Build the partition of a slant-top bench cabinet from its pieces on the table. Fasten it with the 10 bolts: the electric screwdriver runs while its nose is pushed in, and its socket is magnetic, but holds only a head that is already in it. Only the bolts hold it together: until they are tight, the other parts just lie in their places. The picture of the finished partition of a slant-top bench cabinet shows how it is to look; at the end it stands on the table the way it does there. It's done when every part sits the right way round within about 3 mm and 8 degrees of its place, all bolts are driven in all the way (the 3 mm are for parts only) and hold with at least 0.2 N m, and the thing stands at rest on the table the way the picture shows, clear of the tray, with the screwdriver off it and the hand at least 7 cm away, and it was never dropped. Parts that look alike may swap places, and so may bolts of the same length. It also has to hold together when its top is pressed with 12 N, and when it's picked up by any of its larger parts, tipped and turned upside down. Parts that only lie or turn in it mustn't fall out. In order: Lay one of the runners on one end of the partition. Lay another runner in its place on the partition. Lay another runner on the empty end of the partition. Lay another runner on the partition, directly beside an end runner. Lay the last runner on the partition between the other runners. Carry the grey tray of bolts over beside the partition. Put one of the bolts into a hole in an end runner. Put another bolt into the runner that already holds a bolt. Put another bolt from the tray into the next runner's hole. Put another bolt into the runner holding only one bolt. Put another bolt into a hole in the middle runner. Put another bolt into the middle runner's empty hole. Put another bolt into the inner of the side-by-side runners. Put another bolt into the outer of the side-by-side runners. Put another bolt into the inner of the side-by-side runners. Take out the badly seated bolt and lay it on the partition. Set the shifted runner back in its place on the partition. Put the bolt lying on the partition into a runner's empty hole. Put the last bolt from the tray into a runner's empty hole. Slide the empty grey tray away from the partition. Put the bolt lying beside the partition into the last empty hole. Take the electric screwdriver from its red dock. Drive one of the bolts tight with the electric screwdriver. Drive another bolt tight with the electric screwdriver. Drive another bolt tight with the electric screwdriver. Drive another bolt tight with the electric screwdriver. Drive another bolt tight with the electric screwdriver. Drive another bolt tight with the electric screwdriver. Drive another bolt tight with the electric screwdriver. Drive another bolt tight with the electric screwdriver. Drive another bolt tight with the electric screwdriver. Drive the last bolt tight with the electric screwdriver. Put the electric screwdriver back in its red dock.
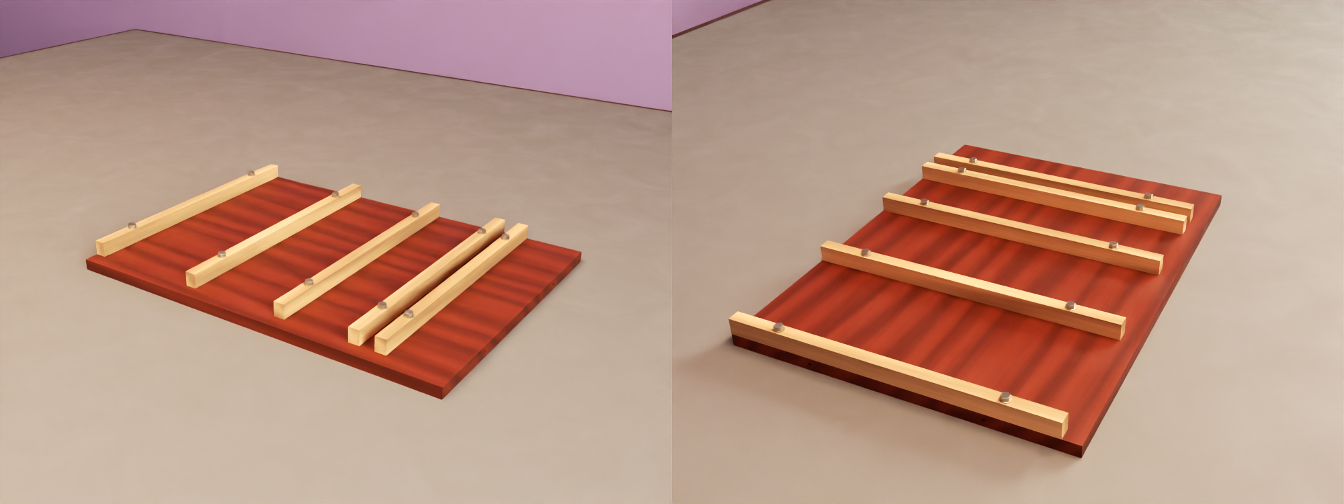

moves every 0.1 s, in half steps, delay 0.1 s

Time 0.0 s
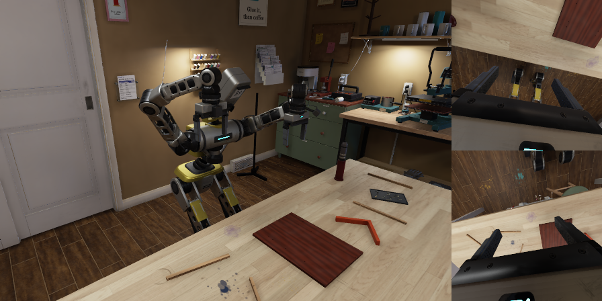C521 R486581496500600500577500564110e426554525 L575600538500600500423500436110e585577602

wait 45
E503501
E520506
E546514
E566521
E567521
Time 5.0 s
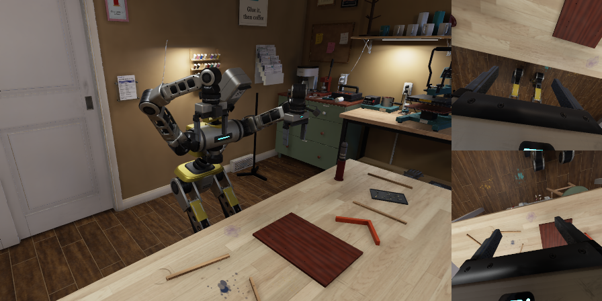C521 R486581496500600500577500564110e426554525 L575600538500600500423500436110e585577602

E547515
hold
hold
hold
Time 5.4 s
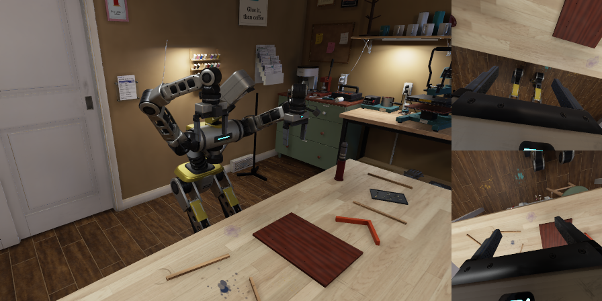C521 R486581496500600500577500564110e426554525 L575600538500600500423500436110e585577602

hold
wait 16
E492500
E470500
E438500
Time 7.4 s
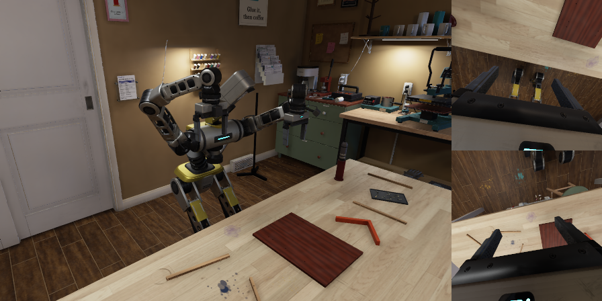C521 R486581496500600500577500564110e426554525 L575600538500600500423500436110e585577602

E405500
E379500
E365500
E366500
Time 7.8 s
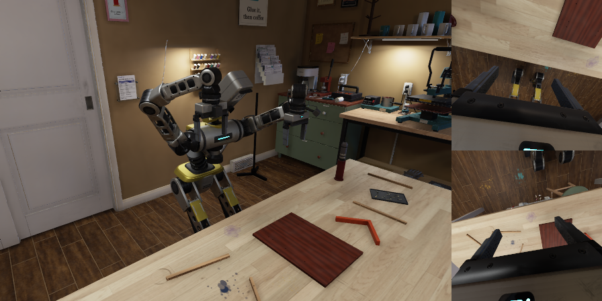C521 R486581496500600500577500564110e426554525 L575600538500600500423500436110e585577602

E381499
E409499
E445500
hold
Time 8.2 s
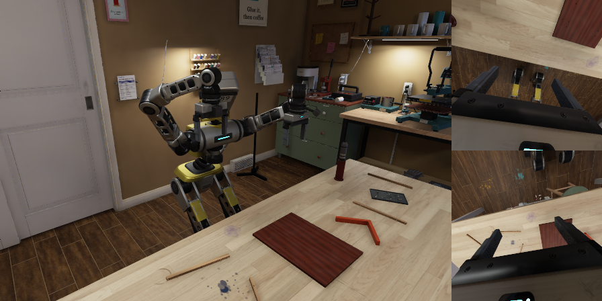C521 R486581496500600500577500564110e426554525 L575600538500600500423500436110e585577602

hold
hold
hold
hold
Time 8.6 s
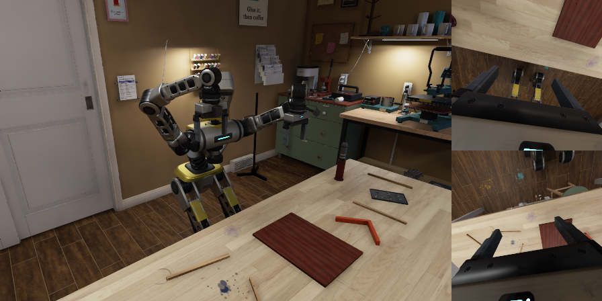C521 R486581496500600500577500564110e426554525 L575600538500600500423500436110e585577602

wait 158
R500496500 L500496500
R500484500e500484500 L500484500e500484500
R500470500e498468500 L500468500e502468500
R500456500e498454500 L500456500e502454500
R500448500e498446500 L500450500e502446500
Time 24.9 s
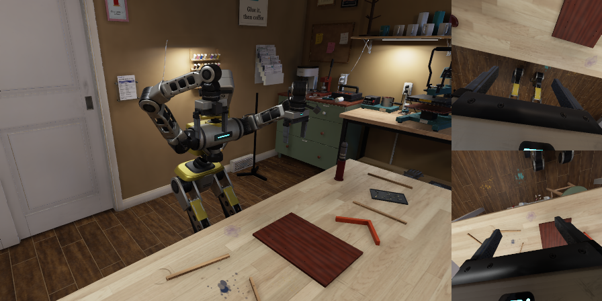C521 R486577496500600500577500564110e427551525 L575596538500600500423500436110e585574602

R500440500e498438500 L500442500e502440500
R500438500e496432497 L500436500e504436499
R500438500e495430495 L500438500e506436499
R500444500e490430490 L498444500e511438498
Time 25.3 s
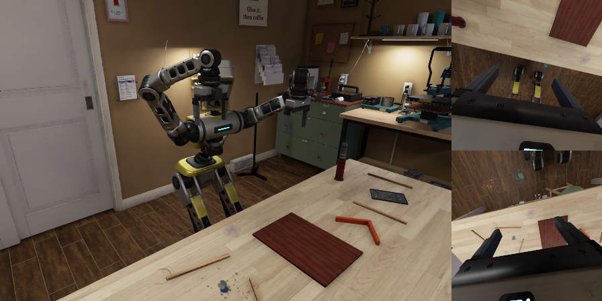C521 R486563496500600500577500564110e428537526 L575582538500600499423499436110e583558602

R500454500e488436489 L500454498e515446499
R502466500e486444487 L500466498e516458499
R502482500e486460487 L500480500e516474499
hold
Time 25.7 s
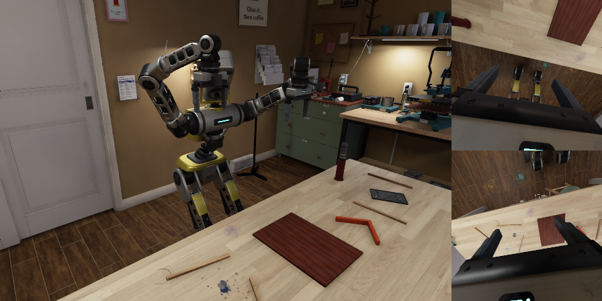C521 R486554497500600500577500564110e428529526 L575573538500600499423499436110e583551602

R500500498
hold
hold
hold
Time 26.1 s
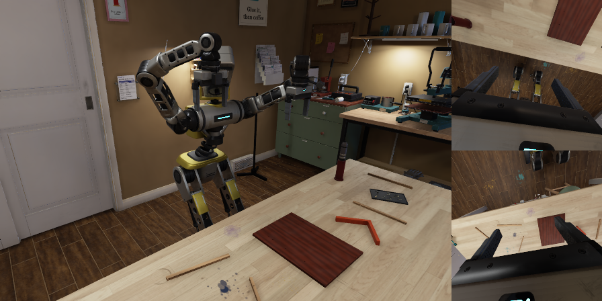C521 R486554496500600500577500564110e427527525 L575573538500600500423500436110e585550602

L500500500
hold
R498498500
R492498500500502498500
R486496499
R480496498501502496500e477498503
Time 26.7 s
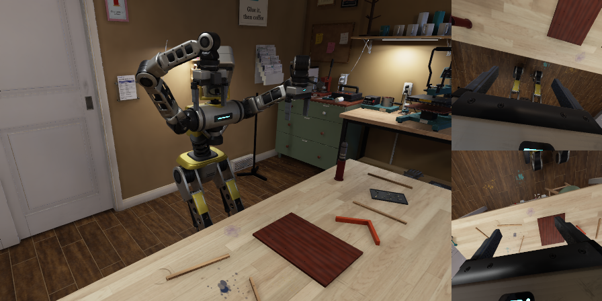C521 R485553496501600500578499563110e426527525 L575573538500600500423500436110e585550602

R474496497499504496500
R468494497499506494500
R462496498501506494500e463510511
R455496499502506492500
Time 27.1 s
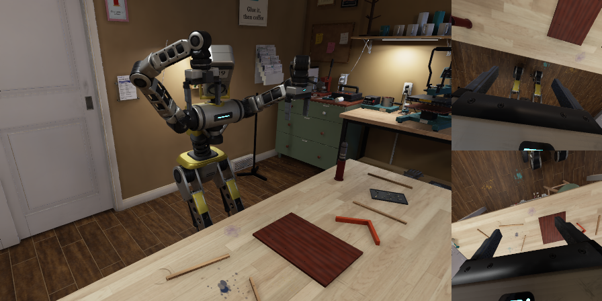C521 R479552496505600500580496561110e420528526 L575573538500600500423500436110e585549602

R453498501502506490500e454514515
R449500500502506488500
R449504502502506488500e448524516
R448508504505506487500
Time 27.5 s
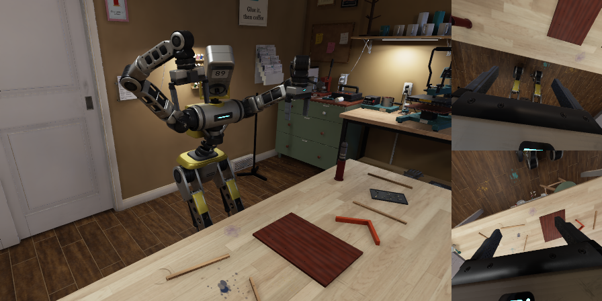C521 R469552496513599501582489557110e410532529 L575573538500600500423500436110e585549602

R449512508505504485500e444534513
R451518508507502485500e446538513
R455522511508500483500e449546510
R463526513508496481500
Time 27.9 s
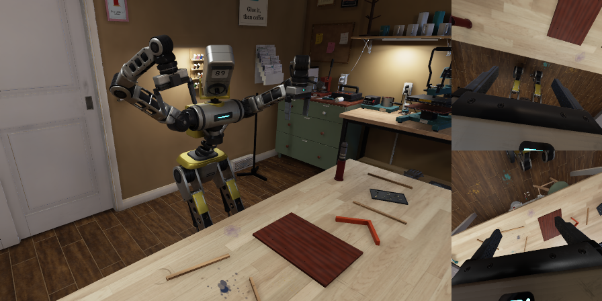C521 R457556498526596506581475554110e395542532 L575573538500600500423500436110e585549602

R470530516508494481500e455560501
R476534516510492482500e461560500
R486534518510490482500e467564493
R499536516510490480500e477568485
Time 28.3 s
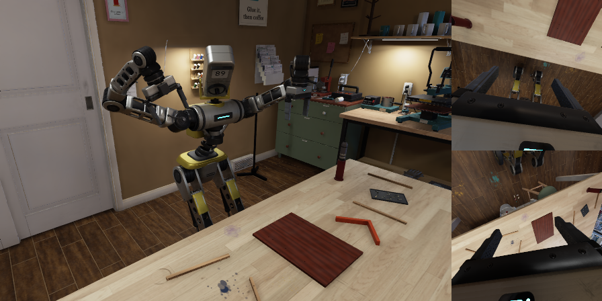C521 R451563501540591514572460556110e386557531 L574572538500600500423500436110e585549602

R510536512510492480500
R519536508512496482500e493566476
R530534502514500482500
R541532498515506485500e508556469
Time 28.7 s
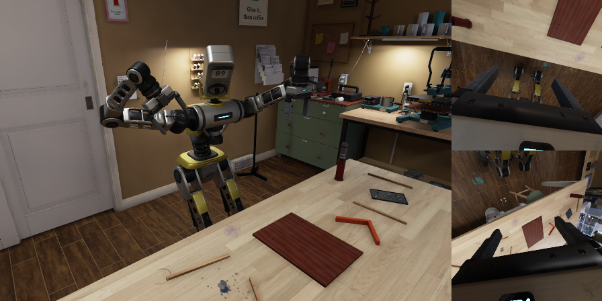C521 R456571503552582523563444554110e384571526 L574572538500600500423500436110e585549602

R550530494519510488500e517552465
R561526492520514490500
R569522494522516492500e531538459
R574518497522514494500e536532456
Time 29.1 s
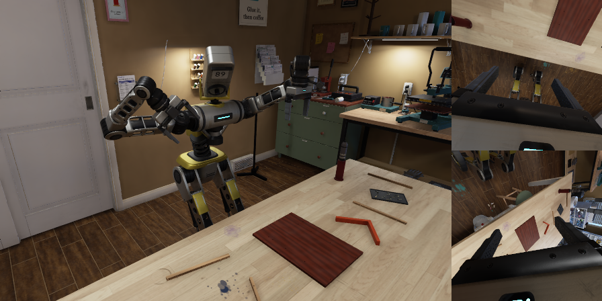C521 R466576502560575529563434541110e387579521 L575573538500600500423500436110e585550602

R580514500519512498500e539518457 Le502502498
R582510507516512501500
R595506515517514506500e552496454
R602508521516514509500e556482454 Le500498500
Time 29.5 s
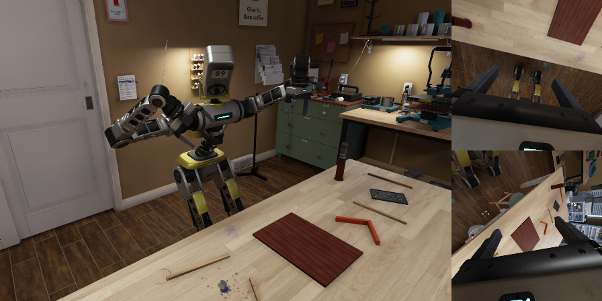C521 R482579502564570533565429526110e394585512 L574573538500600500423500436110e585550602

R581514523514512513500e546478466
R561520521511514518500e544478472 Le496504499
R550528523509516524500e539470479
R541534519508520528500e536470483
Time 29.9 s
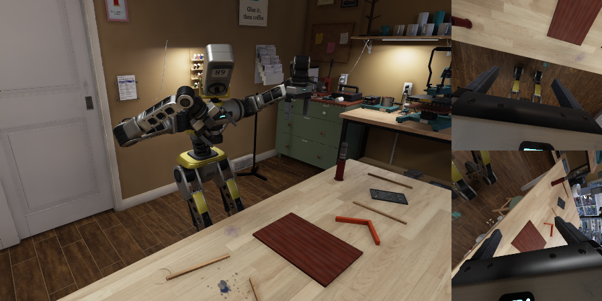C521 R499583507558574534576436512110e406580504 L574573538500600500423500436110e585549602

R530536514508524532500e535466487
R518542510505526536500e533466490
R509544504503528535500e530466492
R504542499501530535500e526464495
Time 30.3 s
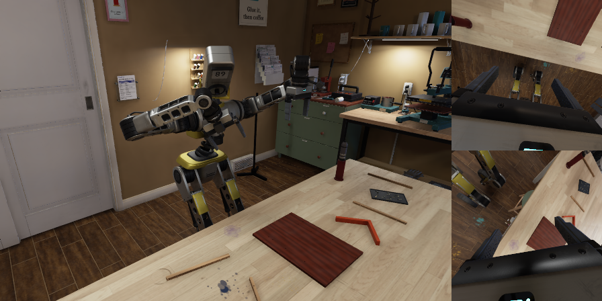C521 R505592510543586529590457494110e414573500 L575573538500600500423500436110e585550602

R497542495497530534500e525464499
R492538490495530534500e522468500
R488530487494530529500e520468502
R486526487490528527500e518468504
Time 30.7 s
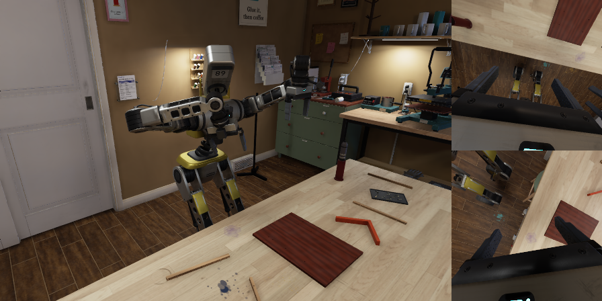C521 R504601509525595519594481473110e420566500 L575573538500600500423500436110e585550602

R486524487491526525500e515470505
R485520485490526520500
R485514485490524518500e511476506
R484512487491520516500
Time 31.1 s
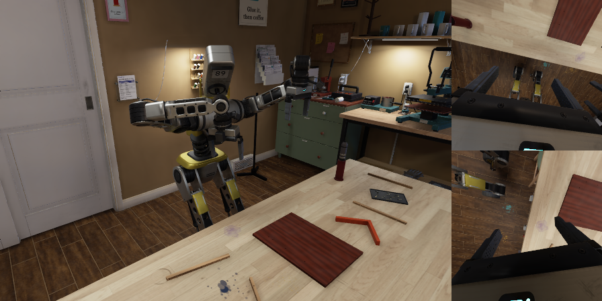C521 R501605506511599508589494455110e423560501 L575573538500600500423500436110e585550602

R486510489491516513500e507478506
R488508489494514511500
R492504490494512507500
R493504493495508505500e503492505
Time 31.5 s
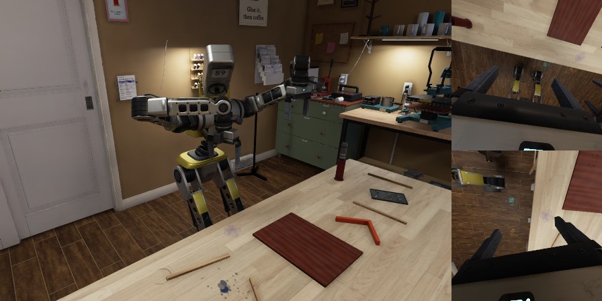C521 R498607503502600502583500445110e425555502 L574572538500600500423500436110e585549602

R495502497497504504500
hold
hold
hold
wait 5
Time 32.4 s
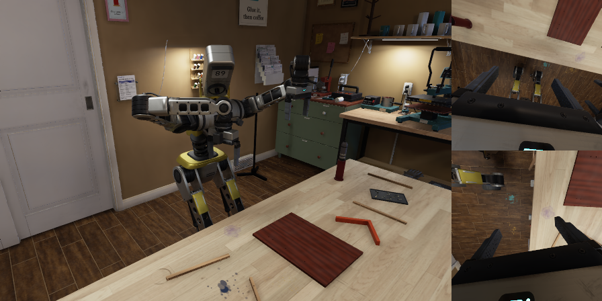C521 R497608503500600500582500442110e425554502 L575573538500600500423500436110e585550602

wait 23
R502500500 L502500502 B500500505
R510500502500498500500 L507500507500498500500 B500500512
R520500504500496500500 L513500517500494500500 B500500521
R525500506500494500500 L518500522500492500500 B500500530
R529500507500492500500 L518500527500494500500 B500500539
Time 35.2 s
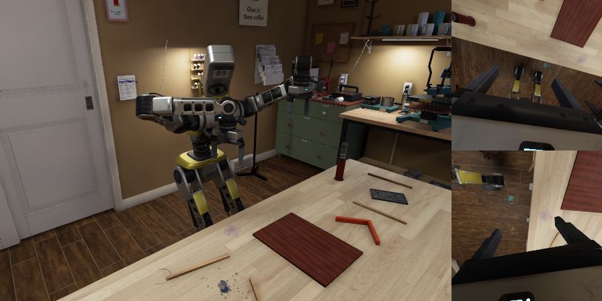C521 R505608504500600500585500448110e435553499 L579573545500600500428500431110e587550612

R531500508500492500500 L517500527500494500500 B500500547
R529500509500492500500 L515500527500492500500e510496530 B500500554
R525500508500494500500 L512500525500492500500 B500500560
R522500511500494500500 L509498525500494500500 B500500566
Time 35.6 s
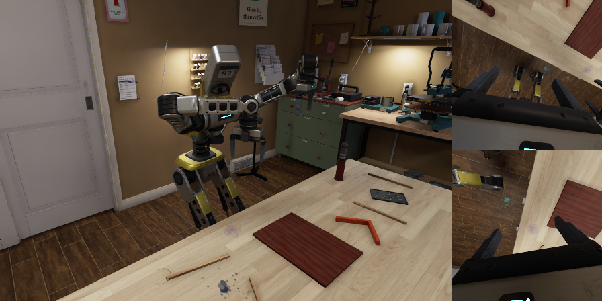C521 R524608510500600501593500464110e453552495 L590573564500600500441500419110e588550629

R519500511500494500500 L507500523500494500500 B500500571
R517500511498494499500 L505500521 B500500574
R513498510 L504500516500496500500 B500500577
R509498508501498498500 L503498514 B500500580
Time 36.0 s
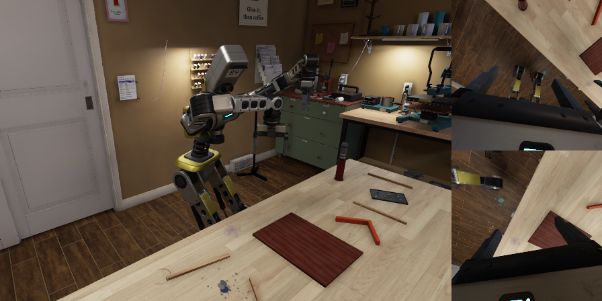C521 R548608525499600500599501489110e483551494 L598573594500600499463500407110e583550656

R507500508501498498500 L502498511500498500500e494494511 B500500581
R505500507500498500500 L499500507500498500500 B500500581
B500500580
R499500499 B500500578
